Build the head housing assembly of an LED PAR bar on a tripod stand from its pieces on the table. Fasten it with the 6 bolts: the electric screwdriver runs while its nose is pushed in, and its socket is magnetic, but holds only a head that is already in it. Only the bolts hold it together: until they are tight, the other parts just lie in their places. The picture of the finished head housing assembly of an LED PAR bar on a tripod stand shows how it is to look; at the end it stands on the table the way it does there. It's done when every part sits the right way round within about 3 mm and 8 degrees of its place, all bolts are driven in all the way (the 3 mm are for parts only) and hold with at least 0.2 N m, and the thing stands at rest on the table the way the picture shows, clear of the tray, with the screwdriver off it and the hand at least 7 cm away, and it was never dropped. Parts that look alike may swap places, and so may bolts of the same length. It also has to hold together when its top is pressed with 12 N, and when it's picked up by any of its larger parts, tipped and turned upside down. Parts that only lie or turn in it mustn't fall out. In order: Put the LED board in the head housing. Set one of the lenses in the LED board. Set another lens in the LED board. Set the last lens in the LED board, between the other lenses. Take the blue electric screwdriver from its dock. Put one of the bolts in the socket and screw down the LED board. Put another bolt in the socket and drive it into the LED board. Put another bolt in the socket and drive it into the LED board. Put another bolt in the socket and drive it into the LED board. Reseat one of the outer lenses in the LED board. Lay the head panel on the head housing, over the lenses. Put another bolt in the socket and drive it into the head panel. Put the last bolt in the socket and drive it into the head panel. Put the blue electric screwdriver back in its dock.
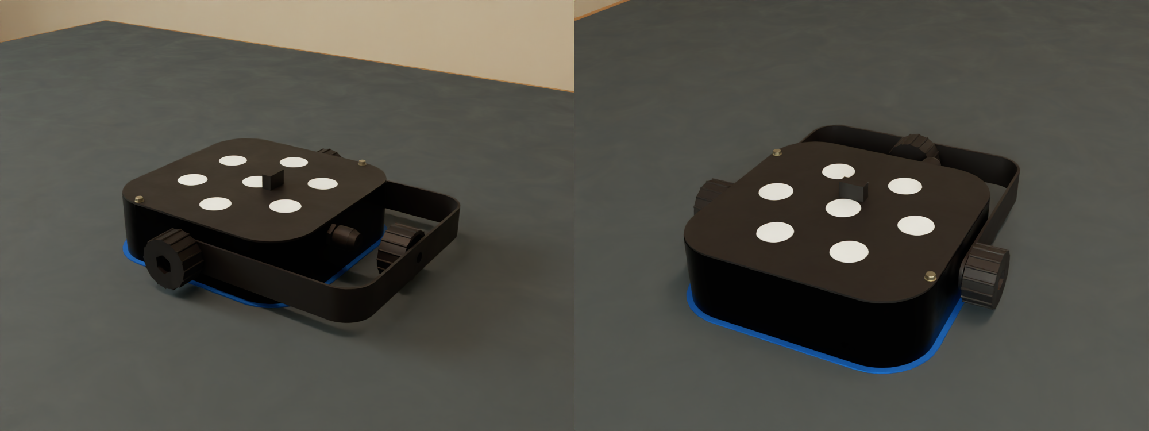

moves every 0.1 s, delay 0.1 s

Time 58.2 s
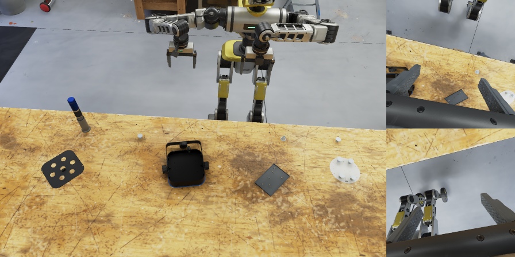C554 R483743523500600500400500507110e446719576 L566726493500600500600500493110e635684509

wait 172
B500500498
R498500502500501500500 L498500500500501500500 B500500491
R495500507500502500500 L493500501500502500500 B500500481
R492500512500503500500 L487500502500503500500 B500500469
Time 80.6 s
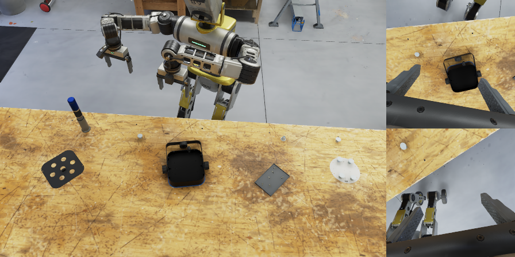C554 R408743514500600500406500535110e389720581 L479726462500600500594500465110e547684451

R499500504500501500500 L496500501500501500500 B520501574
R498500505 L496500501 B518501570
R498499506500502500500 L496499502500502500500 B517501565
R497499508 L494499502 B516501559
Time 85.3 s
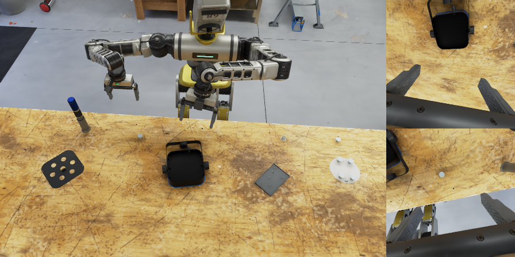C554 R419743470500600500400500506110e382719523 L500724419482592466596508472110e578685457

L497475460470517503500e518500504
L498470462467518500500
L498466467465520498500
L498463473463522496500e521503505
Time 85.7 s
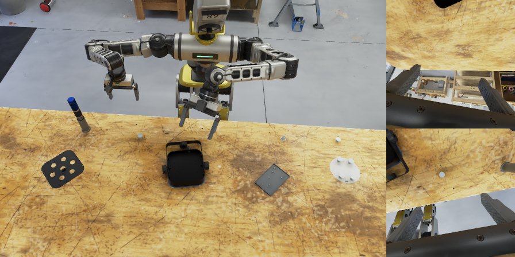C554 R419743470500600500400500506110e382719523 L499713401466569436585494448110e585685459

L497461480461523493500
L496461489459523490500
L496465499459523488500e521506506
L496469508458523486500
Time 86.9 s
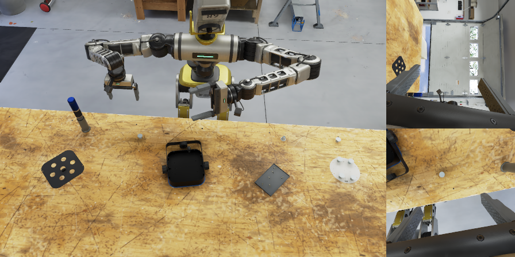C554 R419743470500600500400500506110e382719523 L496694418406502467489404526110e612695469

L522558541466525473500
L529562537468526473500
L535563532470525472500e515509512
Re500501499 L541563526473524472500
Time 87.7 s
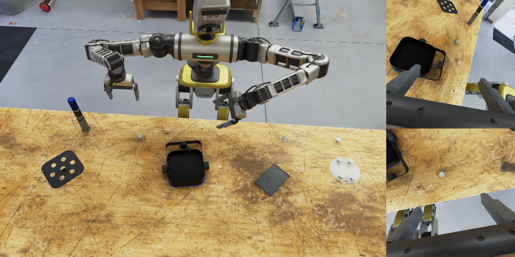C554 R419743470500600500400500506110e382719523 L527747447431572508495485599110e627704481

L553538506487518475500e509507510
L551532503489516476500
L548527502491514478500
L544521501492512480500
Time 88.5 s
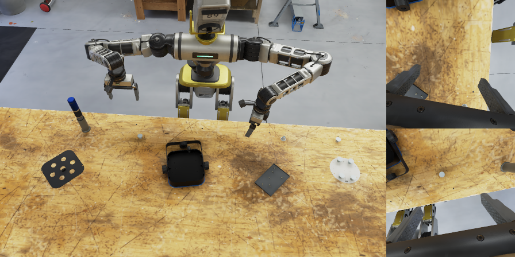C554 R419743470500600500400500506110e382718523 L565769450486599503534502594110e632707489

L518504500498504491500e502505503
L512502500499503494500
L507501500
hold
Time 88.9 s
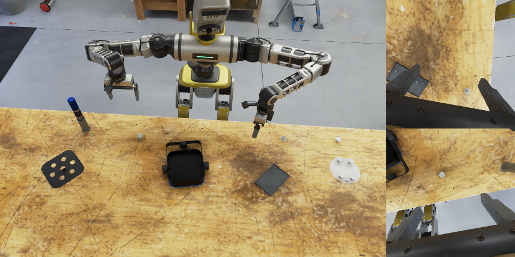C554 R419743470500600500400500506110e382719523 L573771451499600501540500591110e634709491

L500500500500500499500
hold
hold
hold
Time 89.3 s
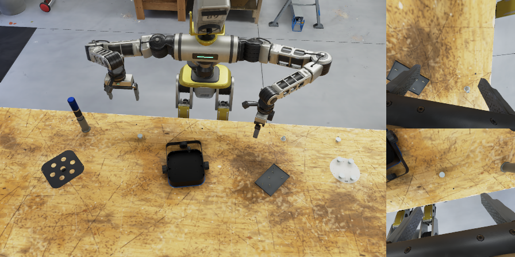C554 R419743470500600500400500506110e382719523 L574771451500600500541500591110e633709491

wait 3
L501500500500500500460
L508501497500498499460
L518502494500495497460
L531503490500493494468
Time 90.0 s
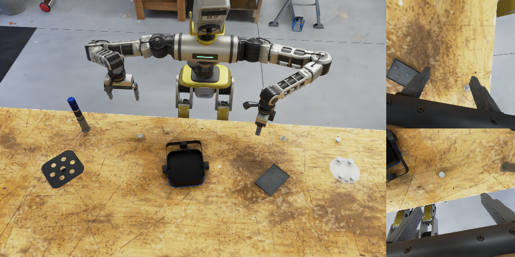C554 R419743470500600500400500506110e382719523 L576771450501600500539499592070e634709491

L541503486499492493500
L547504484499491493500
L549504484500491492500
L549505484500491492500e503501507
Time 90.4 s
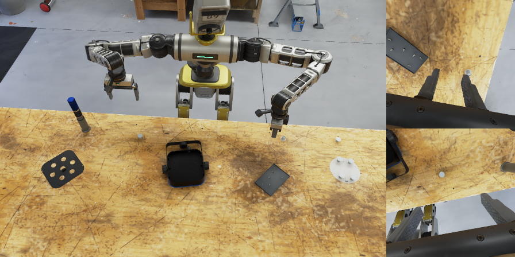C554 R419743470500600500400500506110e382719523 L594773444511599501526497596042e636712496

L547505484499491492500
L547505485499491492500
L547506485499491492500
L548508485499491492500
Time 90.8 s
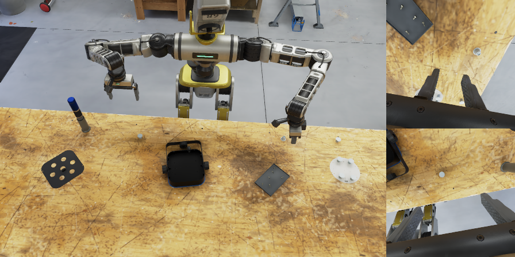C554 R419743470500600500400500506110e382719523 L618775436523597503511494599042e637713499

L548509486499491492500
L547511487499491492500
L547512487499491492500
L547514488499491492500e495499488
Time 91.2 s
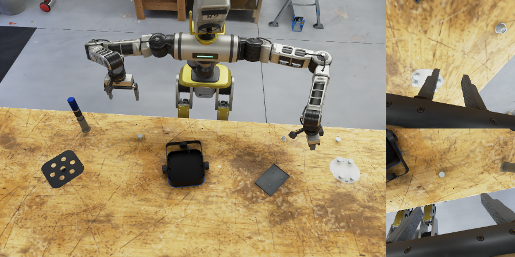C554 R419743470500600500400500506110e382719523 L636780432532594506498495600042e637714497

L546516489499491492500
L545518490499491492500
L544522492499491492500
L541525495499491493500
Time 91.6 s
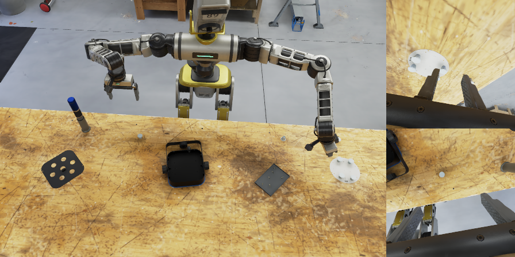C554 R419743470500600500400500506110e382718523 L658788427543590511481496598042e633715489

L537528498499491493500
L529528500499492492500
L520525502499493493500
L513520502499495496500
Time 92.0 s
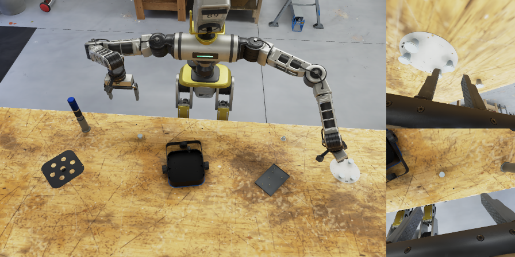C554 R419743470500600500400500506110e382718523 L672800428550585517469499595042e628722482

L509515502499498498500
L505509501
hold
hold
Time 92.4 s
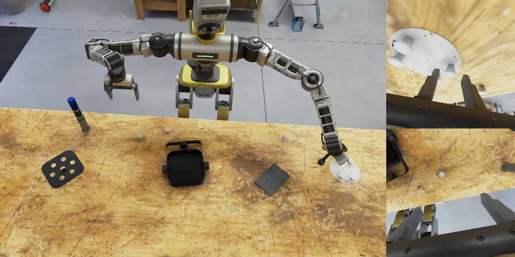C554 R419743470500600500400500506110e382718523 L674804428551584517467501594042e627724480

hold
L500500500
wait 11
L501502500
L506508501
L509513502
L507511502
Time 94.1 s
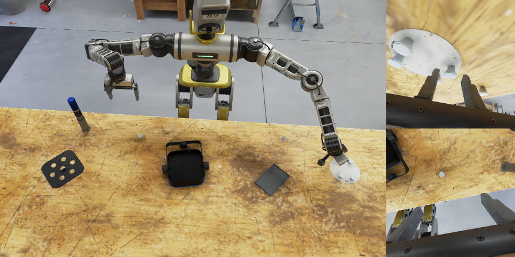C554 R419743470500600500400500506110e382718523 L676806429551584517467501594042e626727479

L503506501
hold
hold
L501500500500500500460
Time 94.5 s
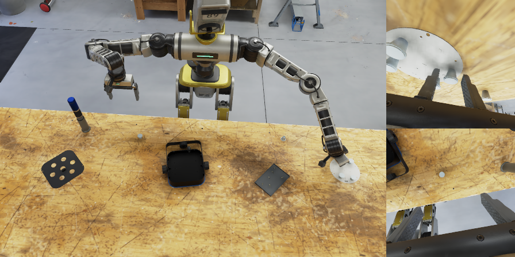C554 R419743470500600500400500506110e382718523 L677809429551584517467501594042e625728478

L501500500500500500460
L500500500500500500469
hold
hold
L500492500
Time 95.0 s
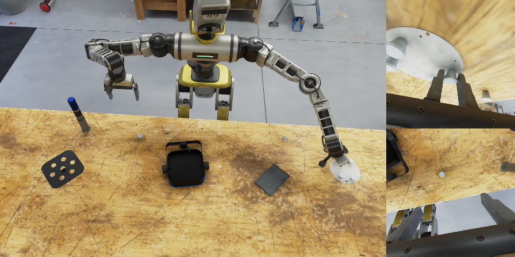C554 R419743470500600500400500506110e382718523 L677809429551584517467501594025e625728478

L500481500
L500481501
L500491501
hold
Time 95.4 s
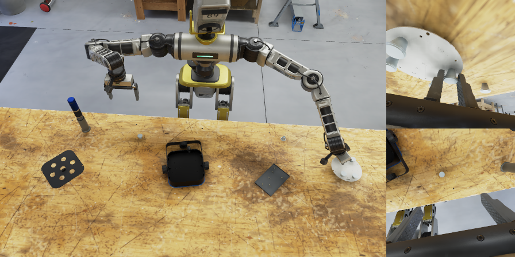C554 R419743470500600500400500506110e382718523 L677803429551584517467501595025e628724481

hold
hold
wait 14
R500498500500501500460 L500498500
R501492499500503500460e500497496 L498494499500503500500
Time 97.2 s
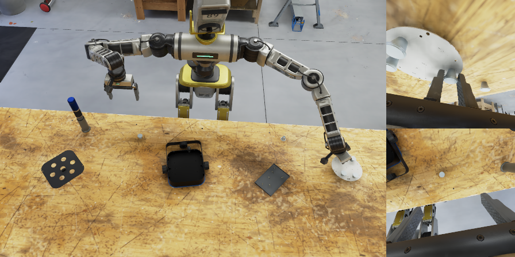C554 R419743470500600500400500506110e382718523 L677803429551584517467501594025e628724481

R502487498500505500460e501492495 L496491499500507500500
R502486499500506500465e501487496 L496490499500508500500e509489512
R503486497500507500500e501485496 L492490499499508500500
R505482495500508500500e502484493 L487489499500508500500e510494516
